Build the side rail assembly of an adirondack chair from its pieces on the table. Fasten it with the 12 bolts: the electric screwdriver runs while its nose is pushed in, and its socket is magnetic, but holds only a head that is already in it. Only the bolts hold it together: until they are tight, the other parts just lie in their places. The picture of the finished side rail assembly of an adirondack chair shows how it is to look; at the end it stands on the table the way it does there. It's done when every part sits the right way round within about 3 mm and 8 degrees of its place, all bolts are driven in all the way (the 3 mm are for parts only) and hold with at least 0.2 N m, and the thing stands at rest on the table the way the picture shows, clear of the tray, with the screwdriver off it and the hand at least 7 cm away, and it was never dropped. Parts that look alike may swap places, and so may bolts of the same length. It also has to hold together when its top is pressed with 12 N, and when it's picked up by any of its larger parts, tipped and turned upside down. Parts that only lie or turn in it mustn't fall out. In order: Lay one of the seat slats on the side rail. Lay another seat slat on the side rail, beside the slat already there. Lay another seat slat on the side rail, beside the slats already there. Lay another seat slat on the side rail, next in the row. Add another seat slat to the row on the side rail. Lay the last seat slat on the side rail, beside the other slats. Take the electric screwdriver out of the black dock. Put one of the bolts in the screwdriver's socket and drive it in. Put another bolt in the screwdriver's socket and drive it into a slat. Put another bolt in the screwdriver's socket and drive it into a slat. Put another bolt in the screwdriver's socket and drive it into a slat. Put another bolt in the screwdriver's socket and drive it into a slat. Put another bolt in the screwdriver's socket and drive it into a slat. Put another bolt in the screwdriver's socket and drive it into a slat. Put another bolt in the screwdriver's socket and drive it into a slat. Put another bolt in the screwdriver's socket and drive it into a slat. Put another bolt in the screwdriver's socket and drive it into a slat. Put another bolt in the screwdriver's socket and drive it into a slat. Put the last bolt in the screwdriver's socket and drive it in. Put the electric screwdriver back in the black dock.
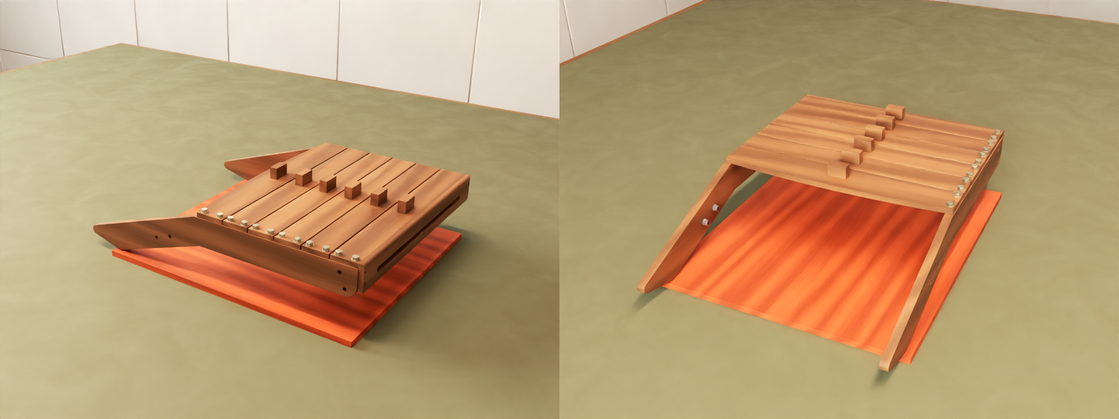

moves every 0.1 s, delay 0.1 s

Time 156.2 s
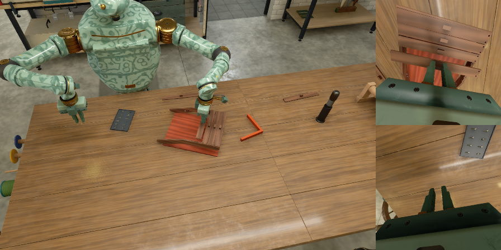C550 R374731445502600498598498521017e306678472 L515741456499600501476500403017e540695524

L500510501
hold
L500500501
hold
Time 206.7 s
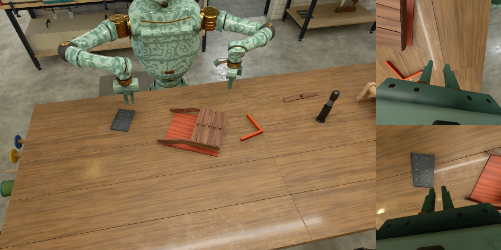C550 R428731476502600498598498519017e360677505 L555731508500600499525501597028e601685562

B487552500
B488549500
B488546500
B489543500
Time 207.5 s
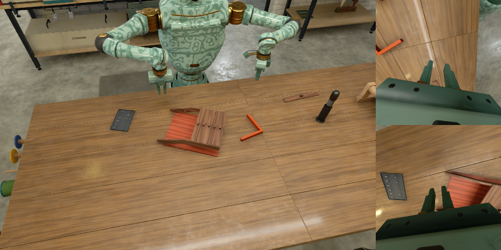C550 R468731494502600498598498519017e398677522 L595731526500600499525501597028e639685579

B495522500
B496517500
B497512500
B498507500
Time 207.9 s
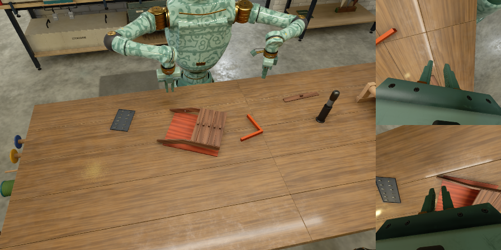C550 R476731498502600498598498519017e408677526 L604731529500600499525501597028e649685583

hold
hold
hold
hold
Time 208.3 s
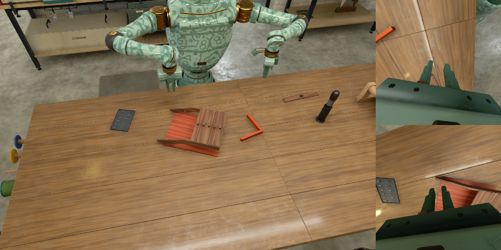C550 R477731498502600498598498519017e410677527 L605731530500600499525501597028e651685584

hold
hold
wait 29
L502500500500501500500
L507501500500503500500
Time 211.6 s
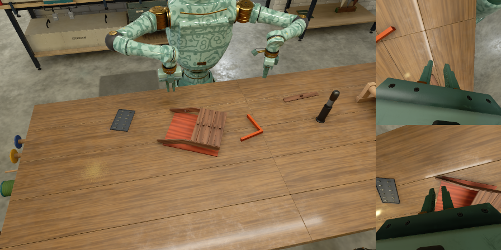C550 R477731498502600498598498519017e410677527 L605731530500600499525501597028e651685584

L515502500500507500504
L523504499500511500500
L530506499500515500500
L536508498500518500500
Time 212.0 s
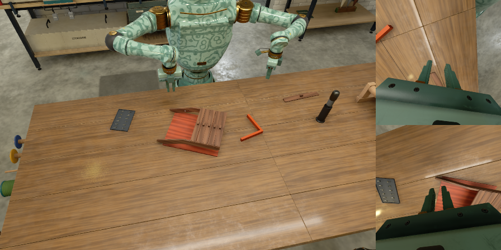C550 R477731498502600498598498519017e410677527 L611732529500600499535501594032e652686588

L541509498500520499500
L543509497499521499500
L544508496499521500503
L544508496500521500500
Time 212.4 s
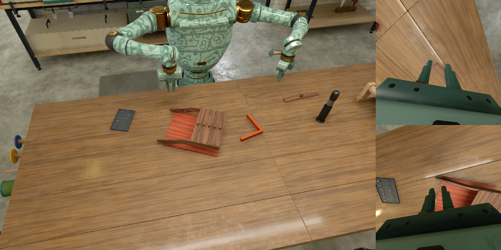C550 R477731498502600498598498519017e410677527 L629736527499600499561501579032e653687595

L544508496500521499496
L543508496500521499500
L542508496500521499500
L540508496499521499500
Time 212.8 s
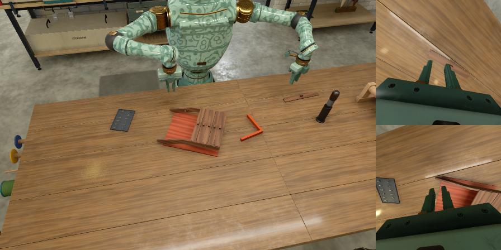C550 R477731498502600498598498519017e410677527 L648740524499600499583501556031e654688598

L536507497499518499500
L529505498500514499500
L521504499500510499504
L513503498499506499500
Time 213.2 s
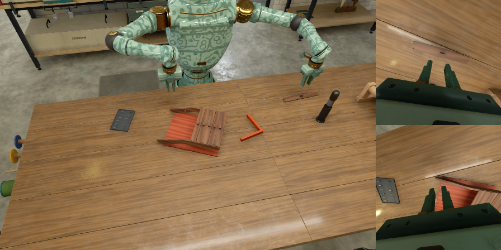C550 R477731498502600498598498519017e410677527 L664743523499600499595501532031e653690596

L506501499499504500500
L502500500500502500497
hold
hold
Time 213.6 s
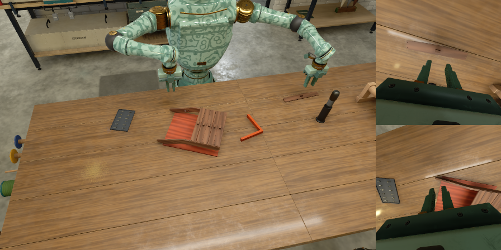C550 R477731498502600498598498519017e410677527 L667744522499600499597501525033e653690595

hold
hold
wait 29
L500502501
L499510503500499500500
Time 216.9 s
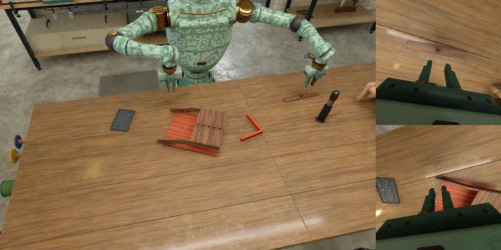C550 R477731498502600498598498519017e410677527 L667744522499600499597501525032e653690595

L498520505
L497527506500499500500
L497528505
L497523503499499499500
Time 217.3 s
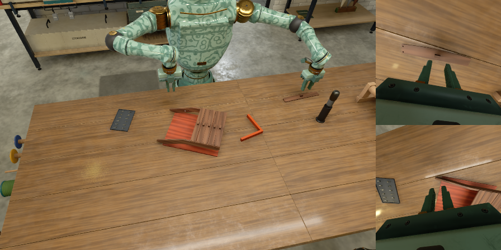C550 R477731498502600498598498519017e410677527 L666752524499600499596501526032e653692597

L498517502
L498515502
L498515501
L499514500
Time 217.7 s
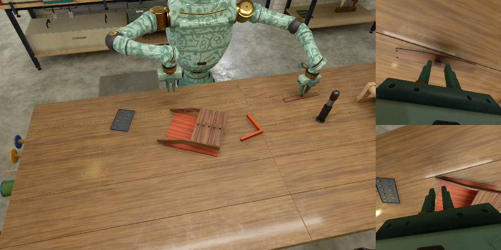C550 R477731498502600498598498519017e410677527 L665762525500600499596500527032e653695597

L500511501
L500505501
L500501500
L500500500500500500468
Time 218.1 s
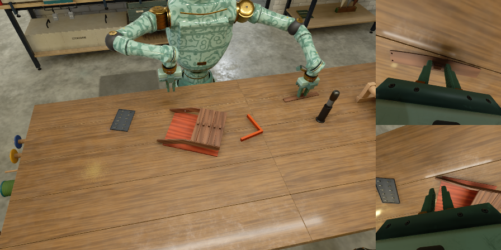C550 R477731498502600498598498519017e410677527 L665766525500600499596500527032e652696597

hold
hold
hold
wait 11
L499495501
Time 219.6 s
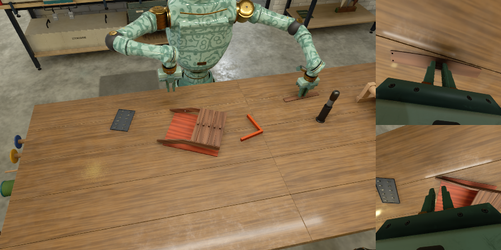C550 R477731498502600498598498519017e410677527 L665766525500600499596500527017e652696597

L499485501
L498476500500499500500
L496471499500498501500
L491468497500494501500
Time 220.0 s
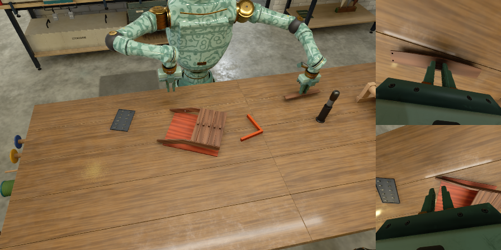C550 R477731498502600498598498518017e410677527 L665759525500600498596500528017e653694598

L484464495501488500500
L478462494501484500500
L474460493500482500500
L471463492500481501500
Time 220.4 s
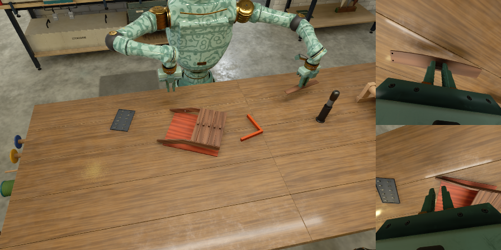C550 R477731498502600498598498518017e410677527 L657743523500600499589500546017e653690597

L466468490500480501500
L461476488501480501500
L458483487501480500500
L457490486500480500500
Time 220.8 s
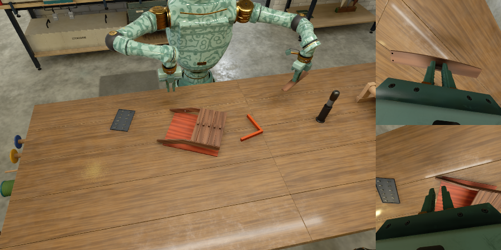C550 R477731498502600498598498518017e410677527 L642730518500600499571500571017e653687591

L455495486500481501500
L454498487500481501500
L454499487500481500500
L456500488500482500500
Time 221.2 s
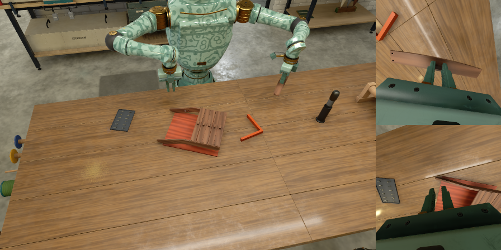C550 R477731498502600498598498519017e410677527 L623728513501600500547500588017e649686580

L463500489499485501500
L471500492499488501500
L480500496500492500500
L488499498500496500500
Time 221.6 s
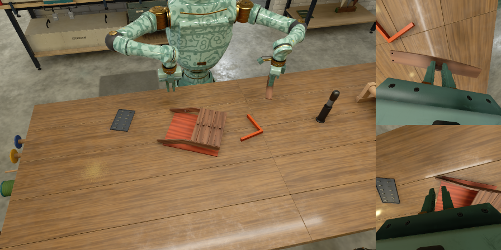C550 R477731498502600498598498519017e410677527 L609729509500600499528500596017e644685570

hold
hold
hold
hold
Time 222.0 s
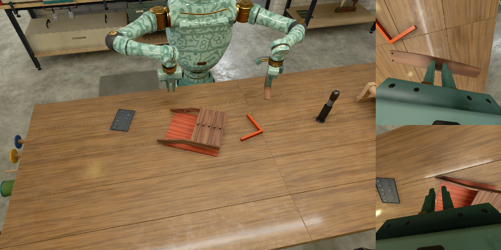C550 R477731498502600498598498519017e410677527 L605729509500600500525500597017e643684568

hold
B501496500
B503489500
B506480500
B509471500
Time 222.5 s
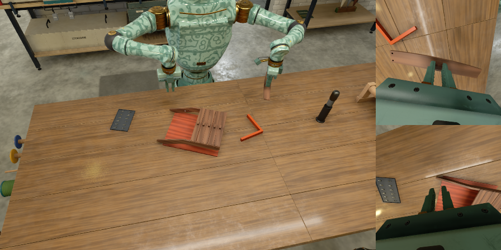C550 R475731497502600498598498519017e408677526 L604729508500600499525501597017e641684568

B511464500
B513457500
B515450500
B516445500
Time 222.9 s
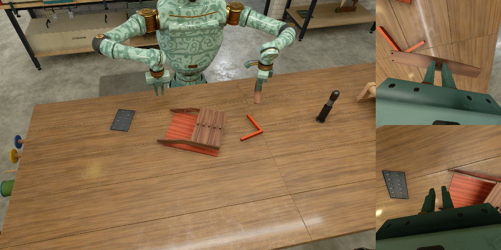C550 R461731490502600498598498518017e393677519 L589729501500600500525500597017e627684560

B518441500
B519437500
B519435500
B519435501
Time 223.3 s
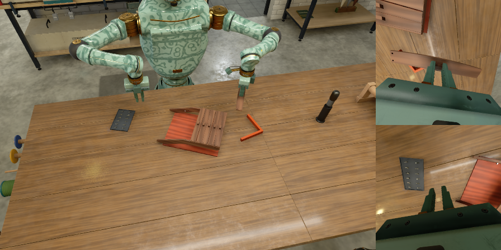C550 R436731478502600498598498518017e369677507 L565729488500600500525500597017e602684548

B519436501
B519437500
B518439500
B517443500
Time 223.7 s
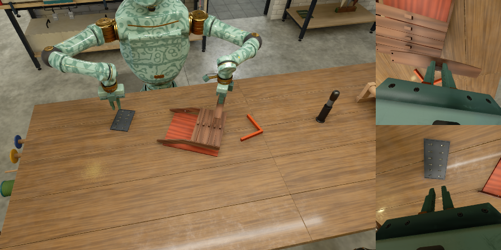C550 R409731464502600498598498519017e342677493 L538729475500600500525500597017e575684535

B516449500
B514455500
B511461500
B509469500
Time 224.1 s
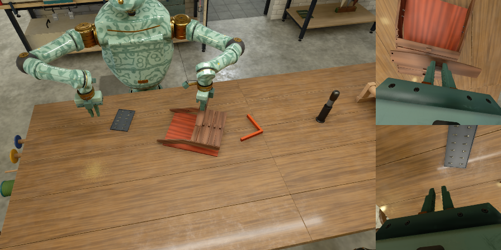C550 R388731453503600498598498519017e320677483 L516729464500600500525500597017e554684524

B507477500
B504486500
B502494500
hold
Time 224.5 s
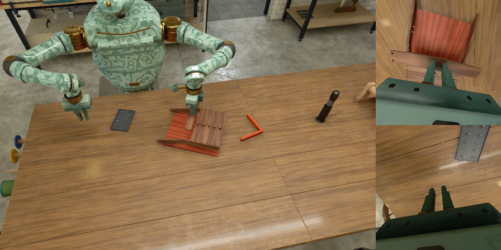C550 R378731448503600498598498519017e311677478 L506729459501600500525500597017e544684519

hold
hold
hold
hold
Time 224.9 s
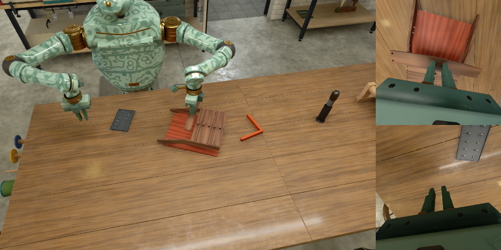C550 R378731448502600498598498519017e310677477 L506729459500600500525500597017e544684519

hold
hold
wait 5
L498506500
L495517499
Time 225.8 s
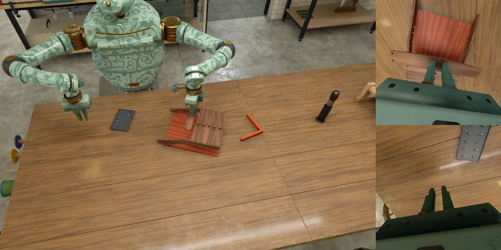C550 R378731448502600498598498519017e310677477 L506729459500600500525500597017e544684519

L494522498
L494521497
L496513498
L498505500
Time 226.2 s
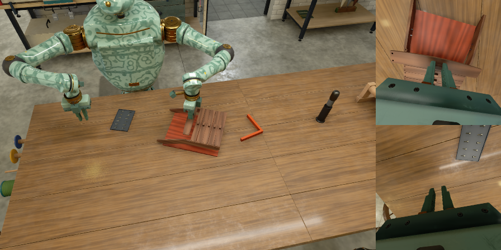C550 R378731448502600498598498519017e310677477 L504737458500600500525500597017e542689518

L500500501500501500500
L500499501
hold
hold
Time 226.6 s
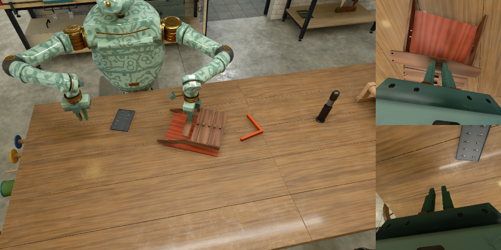C550 R378731448502600498598498519017e310677477 L503739458500600500526500597017e542689518

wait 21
L500500501
L503507502
L505515503499500500500
L504516503
L501514502
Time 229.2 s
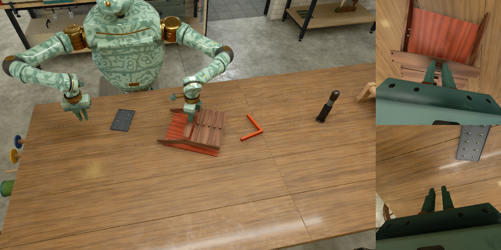C550 R378731448502600498598498519017e310677477 L505742459500600499525500597017e543691519

L500508501
hold
hold
hold
